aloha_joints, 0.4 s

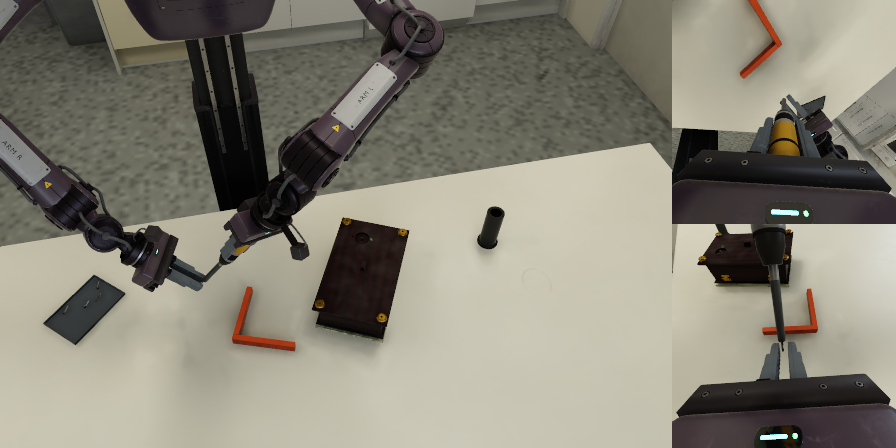R joints 61 48 -122 87 2 13 -127, 438 -114 105, 22 70 -67, 95 -31 0, 11. L joints 64 26 -84 79 -62 9 -16, 466 -21 226, -18 -54 -82, 49 -77 40, 30. Torso joints 905. Base. Camera 1161 30 1100, -63 13 -77, 21 98 -1
[1.115, 0.454, -1.470, 1.371, -1.075, 0.150, -0.281, 0.27, 1.068, 0.834, -2.121, 1.513, 0.038, 0.226, -2.212, 0.10, 0.905, 0.000, 0.000, 0.000]

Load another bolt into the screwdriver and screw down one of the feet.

[1.132, 0.493, -1.453, 1.410, -1.099, 0.162, -0.272, 0.00, 1.097, 0.905, -2.131, 1.575, 0.016, 0.226, -2.214, 0.10, 0.905, 0.000, 0.000, 0.000]
